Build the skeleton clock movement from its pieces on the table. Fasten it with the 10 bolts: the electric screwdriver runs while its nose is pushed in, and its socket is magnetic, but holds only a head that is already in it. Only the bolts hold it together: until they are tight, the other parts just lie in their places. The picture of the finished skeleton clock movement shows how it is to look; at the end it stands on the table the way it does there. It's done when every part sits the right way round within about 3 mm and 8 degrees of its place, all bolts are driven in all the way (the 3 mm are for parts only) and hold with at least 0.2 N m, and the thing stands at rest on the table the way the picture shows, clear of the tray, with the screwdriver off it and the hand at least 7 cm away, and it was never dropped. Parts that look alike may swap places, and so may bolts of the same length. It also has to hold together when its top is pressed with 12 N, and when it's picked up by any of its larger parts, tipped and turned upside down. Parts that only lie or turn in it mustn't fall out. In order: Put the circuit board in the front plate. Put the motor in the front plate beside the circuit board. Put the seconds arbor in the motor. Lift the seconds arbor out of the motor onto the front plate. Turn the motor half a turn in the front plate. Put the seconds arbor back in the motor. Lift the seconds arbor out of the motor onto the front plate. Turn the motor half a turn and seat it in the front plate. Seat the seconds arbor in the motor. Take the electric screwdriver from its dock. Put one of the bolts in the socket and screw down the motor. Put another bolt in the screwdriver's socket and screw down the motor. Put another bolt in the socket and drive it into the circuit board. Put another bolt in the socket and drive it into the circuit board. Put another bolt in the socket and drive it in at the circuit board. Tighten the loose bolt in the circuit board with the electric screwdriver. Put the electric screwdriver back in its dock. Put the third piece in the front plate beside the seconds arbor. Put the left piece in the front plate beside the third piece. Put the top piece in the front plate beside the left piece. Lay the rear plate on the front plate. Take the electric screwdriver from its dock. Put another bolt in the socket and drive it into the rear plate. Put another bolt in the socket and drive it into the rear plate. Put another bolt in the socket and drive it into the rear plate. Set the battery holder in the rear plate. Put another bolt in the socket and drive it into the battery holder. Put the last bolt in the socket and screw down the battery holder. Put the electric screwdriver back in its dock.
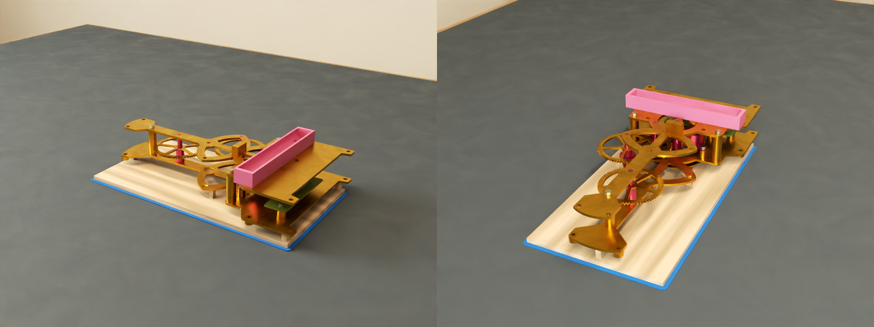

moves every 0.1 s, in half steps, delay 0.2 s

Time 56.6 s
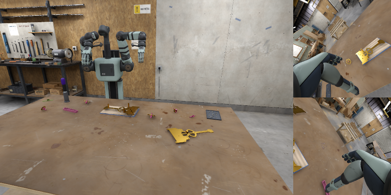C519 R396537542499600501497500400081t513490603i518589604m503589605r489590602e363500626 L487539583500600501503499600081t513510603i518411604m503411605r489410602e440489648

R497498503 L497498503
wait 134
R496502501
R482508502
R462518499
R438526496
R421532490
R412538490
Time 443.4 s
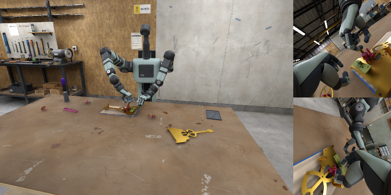C519 R464613532495599485598502478008t515525590i515554592m505537562r492534555e415521593 L485616525457582461534554577008t515475591i515446592m505464562r492466555e545531576

R504500501500528500500 L499502507497498509500
R504498501500516500500 L500500506499500507500
L501500504499500504500
hold
hold
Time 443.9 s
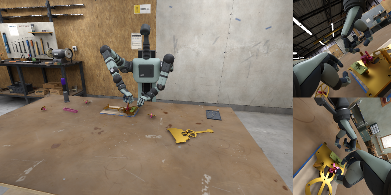C519 R464613532491599486588501453008t515525590i515554592m505537562r492534555e415519594 L484617527450576459527559576008t515475591i515446592m505464562r492466555e544535574

hold
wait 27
R500502503
R500506500500502500500
R500512500
R500518500
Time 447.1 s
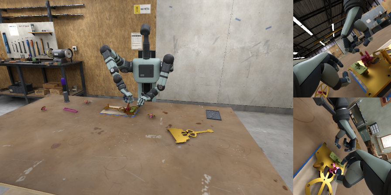C519 R464613532491599486588502453008t515525590i515554592m505537562r492534555e415519593 L484617527450576458527560576008t515475591i515446592m505464562r492466555e544535574

R497522500499500499500
R497522500
R497516500
R500508503 L501498501
hold
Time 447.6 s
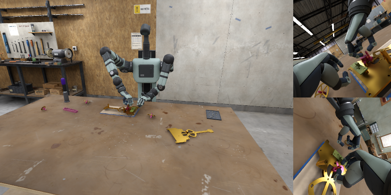C519 R463619531492599486588501452008t515525590i515554592m505537562r492534555e415523591 L484617527450576458527559576008t515475591i515446592m505464562r492466555e544535574

hold
R501498501
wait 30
Rt500502500i500498500
Rt499505500i500495500
Ri500495500
Rt500503500i501495500
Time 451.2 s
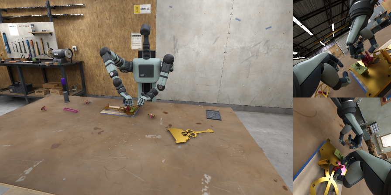C519 R463619531492599486588501452007t515526590i515553592m505537562r492534555e415523591 L484617527450576458527560576008t515475591i515446592m505464562r492466555e544535574

Ri500495500
Rt500502500i500495500
Rt500503500i501495499
Rt500500499i500498498
Rt501502498i501497498m500500498r500500498
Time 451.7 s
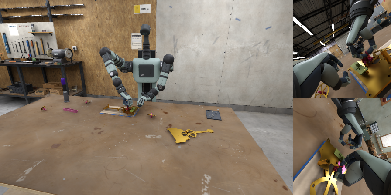C519 R463619531492599486588501452000t514530591i515546592m505537562r492534555e415523591 L484617527450576458527560576008t515475591i515446592m505464562r492466555e544535574

Rm500500497
Rt501504499r500500497
Ri500497499m500500497
Rr500500498
Rm500500497r500500498
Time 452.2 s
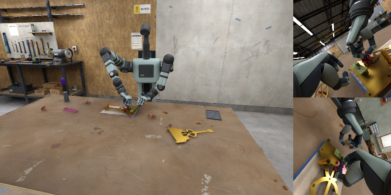C519 R463619531492599486588501452000t515530590i516545592m506537559r492534553e415523591 L484617527450576458527560576008t515475591i515446592m505464562r492466555e544535574

Rt500503498
Rr500501498
hold
hold
hold
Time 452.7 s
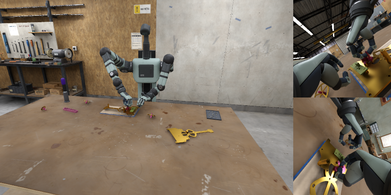C519 R463619531492599486588501452000t515530590i516545592m506537556r492535549e415523591 L484617527450576458527560576008t515475591i515446592m505464562r492466555e544535574

hold
hold
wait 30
R501494501501500499500
R500494503
R499496501503500497500t501503499
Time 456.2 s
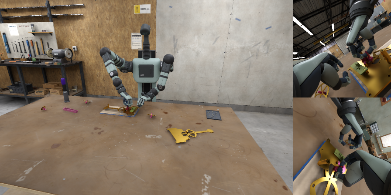C519 R463619531492599486588501452000t515530590i516545592m506537556r492535549e415523591 L484617527450576458527560576008t515475591i515446592m505464562r492466555e544535574

R499496501504500493500
R499496499504500493500
R499498499504500493500
R499498499505500491500
R496498499504500493500
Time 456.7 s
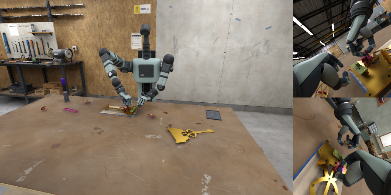C519 R463618531497599490588497452000t515530590i516545592m506537556r492535549e413524591 L484617527450576458527560576008t515475591i515446592m505464562r492466555e544535574

R497498500504500493500
R499500501504500496500
hold
R501498501
hold
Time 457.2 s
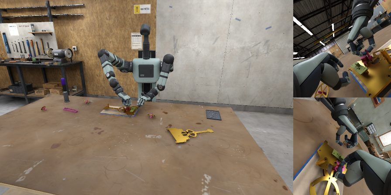C519 R462618531502600493588495452000t515530590i516545592m506537556r492535549e411526591 L484617527450576458527560576008t515475591i515446592m505464562r492466555e544535574

hold
hold
R501498501
hold
hold
hold
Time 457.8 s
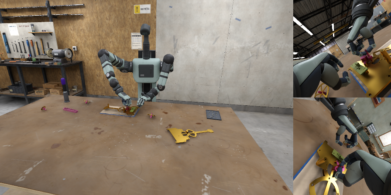C519 R462618531502600493588495452000t515530590i516545592m506537556r492535549e411526591 L484617527450576458527560576008t515475591i515446592m505464562r492466555e544535574

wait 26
R503496503497500503500
R504494504496500507500
R503492506t500503498
R500488506
R500488503
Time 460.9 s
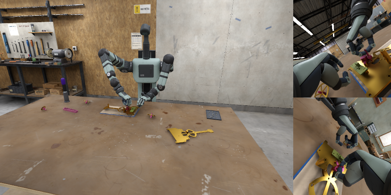C519 R463617531499600491588497452000t515530590i516545592m506537556r492535549e412524591 L484617527450576458527560576008t515475591i515446592m505464562r492466555e544535574

R501490501t500503499
R501490501
R500490503
R496492510
R489496517501500501500
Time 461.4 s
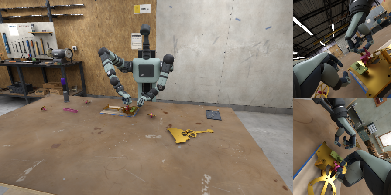C519 R462615531499600492588497452000t515530590i516545592m506537556r492535549e412523593 L484617527450576458527560576008t515475591i515446592m505464562r492466555e544535574

R481498526e480500515
R474500533504500501500
R470500537504500501500
R471500536504500501500
R479502530504500501500
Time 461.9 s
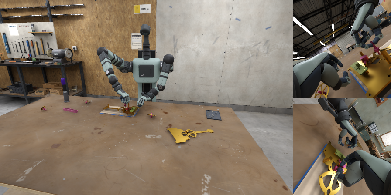C519 R457615538498600494588498452000t515530590i516545592m506537556r492535549e406522598 L484617527450576458527560576008t515475591i515446592m505464562r492466555e544535574

R485502522
R492506511501500501500
R497508506
R500508503
R501502501
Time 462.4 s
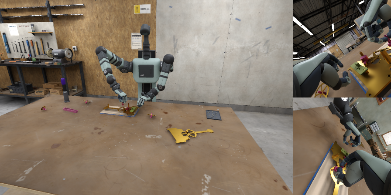C519 R453617543498600496588500452000t515530590i516545592m506537556r492535549e404521600 L484617527450576458527560576008t515475591i515446592m505464562r492466555e544535574

hold
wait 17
R503498500
R503498497
hold
R503498500
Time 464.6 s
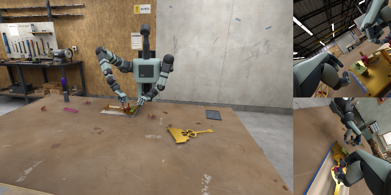C519 R453617542498600496588500452000t515530590i516545592m506537556r492535549e404522600 L484617527450576458527560576008t515475591i515446592m505464562r492466555e544535574

hold
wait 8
Rt501503499
hold
hold
hold
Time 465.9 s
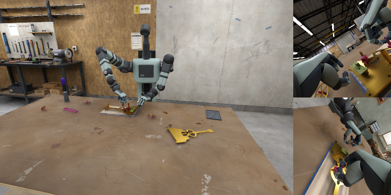C519 R453617542498600496588500452000t515530590i516545592m506537556r492535549e404522600 L484617527450576458527560576008t515475591i515446592m505464562r492466555e544535574

R501500501
hold
R501500501
hold
hold
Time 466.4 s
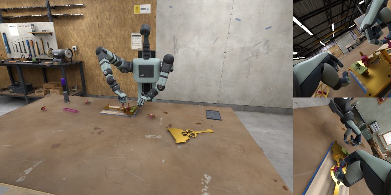C519 R453617542498600496588500452000t515530590i516545592m506537556r492535549e404522599 L484617527450576458527560576008t515475591i515446592m505464562r492466555e544535574

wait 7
R504500501
hold
R501500501
hold
hold
hold
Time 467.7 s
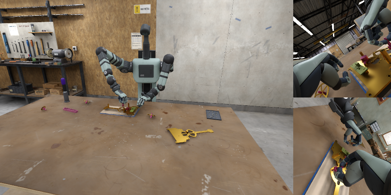C519 R453618542498600496588500452000t515530590i516545592m506537556r492535549e404522599 L484617527450576458527560576008t515475591i515446592m505464562r492466555e544535574

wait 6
R501500504
R501504504499500499500
R500504503
R499506504499500499500
R499506504499500499500
R501504504
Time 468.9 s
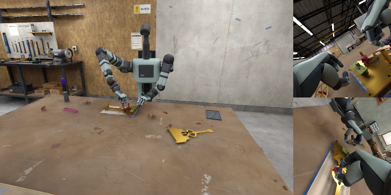C519 R453619542499600496588499452000t515530590i516545592m506537556r492535549e403523599 L484617527450576458527560576008t515475591i515446592m505464562r492466555e544535574

R501502504499500499500
hold
hold
hold
hold
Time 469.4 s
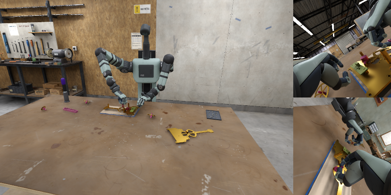C519 R453620543500600495588498452000t515530590i516545592m506537556r492535549e403524599 L484617527450576458527560576008t515475591i515446592m505464562r492466555e544535574

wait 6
Rt500503498
hold
hold
Rt500503499
hold
hold
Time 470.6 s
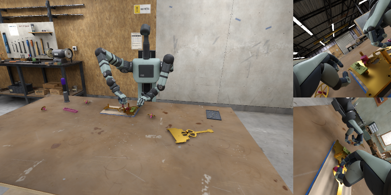C519 R453620543500600495588498452000t515530590i516545592m506537556r492535549e403524599 L484617527450576458527560576008t515475591i515446592m505464562r492466555e544535574

hold
Rt500502499i500498499
Rt500501500i500499500
Rt500499500i500501500
hold
Rt500499500i500501500
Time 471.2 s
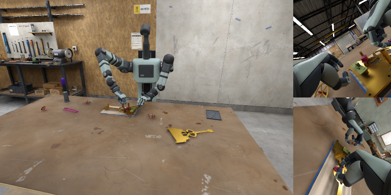C519 R453620543500600495588498452000t515529591i516546592m506537556r492535549e403524599 L484617527450576458527560576008t515475591i515446592m505464562r492466555e544535574

Rt500498500i500502500
Rt500496500i499504500
Ri499506500m500500503r500499503
Rt500499500i499504499m500500505r500499504
Rr500499504
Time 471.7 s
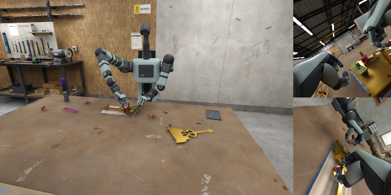C519 R453620543500600495588498452005t515526590i515550592m506537556r492535550e403524599 L484617527450576458527560576008t515475591i515446592m505464562r492466555e544535574

Rt500501500r500500503
Rm500500502r500500502
hold
Rr500500501
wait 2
R501488501
R501474501
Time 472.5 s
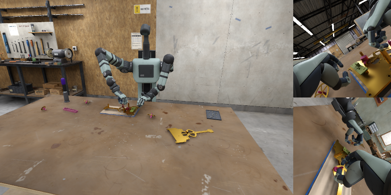C519 R453620543500600495588498452006t515526591i515552591m506537562r492534555e403524599 L484617527450576458527560576008t515475591i515446592m505464562r492466555e544535574

R503456503
R503448503
R503454500
R501466501
R501482501
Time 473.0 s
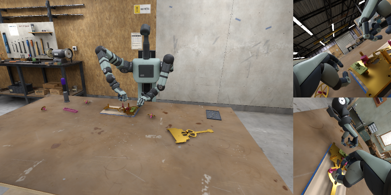C519 R453611543500600494588498452006t515526591i515552591m506537562r492534555e403518604 L484617527450576458527560576008t515475591i515446592m505464562r492466555e544535574

hold
R501498501
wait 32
Rt500499502i500502503m500500502
Rt500492508i499511510m499502513
Rt500481514i501523514m498516533
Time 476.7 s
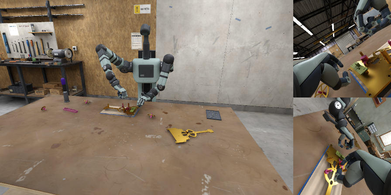C519 R453608543500600495588498452006t515526591i515553592m506537562r492534555e403517605 L484617527450576458527560576008t515475591i515446592m505464562r492466555e544535574

Rt501469511i504531509m499541539
Rt499472504i504524502m501549527
Rt498482499i505511499m502532510
Ri503504499m501518500
hold
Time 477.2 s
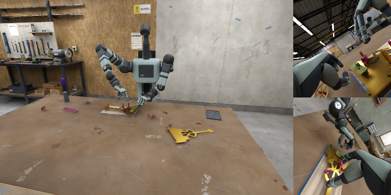C519 R453608543500600495588498452081t514492604i518588605m505582606r492534555e403517605 L484617527450576458527560576008t515475591i515446592m505464562r492466555e544535574

hold
hold
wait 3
R503498500500494500500t500508501i500497501m500495500 L509494503501500499500
R503498497500482500500t500512501i500493501m500492500 L521488507504500496500
R506498494500466500500t499513501i500490501m500490501 L538480509507500493500
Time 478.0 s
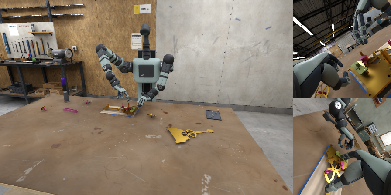C519 R453608543500600495588498453081t513490603i520589604m505590605r492534555e403517605 L484617527450576459527559576008t515475591i515446592m505464562r492466555e545535574

R511498491501452501500t499512500i500490500m500489500 L554472513508498491500
R512498487500442503500t500511500i500490500m500489500 L565468516511498488500
R512496487500436503500t500511500i500490500m500489500 L572464514512498487500
R511496488500434503500t500507500i500490500m500489500 L575462514511498486500
R512496487500434503500t500505500i500490500m500490500 L577462515511498486500
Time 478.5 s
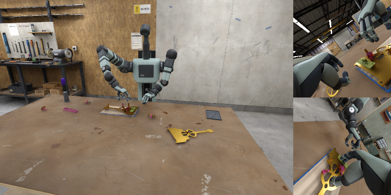C519 R455607540501600495600499491052t513509604i520574606m505573605r492534555e410520596 L497611529457583464531551580008t515475591i515446592m505464562r492466555e553521581

R512498487500436503500t500503500i500495500m500495500 L577462518514498486500
R511498488500436503500t500503500i500495500m500496500 L577462518514498486500
R511498488500434503500t500501500i500498500m500499500 L575464517512500487500
R512500487500434503500t500505499i500496499m500497499r500500498 L577466515512500487500
R512500487500436503500t500505499i500496499m500497499 L575468514514498486500
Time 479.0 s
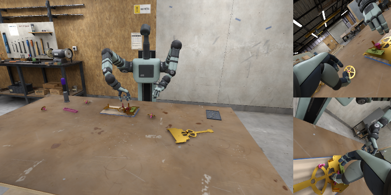C519 R458607536501600496583501556033t513516604i520562606m505562605r492534555e424527584 L520600534470592474536536586008t515475591i515446592m505464562r492466555e563506595

R511498486500434503500t500501500i499500500m500500501r500500501 L578464514512498484500
R510498487500434503500i500502501m500501501 L575462514511498486500
R511498488500434503500 L575462514512498487500
R511498488500436503500i500501500e560546480 L574464513514498486500
R511500488500436503500 L572464514514498486500
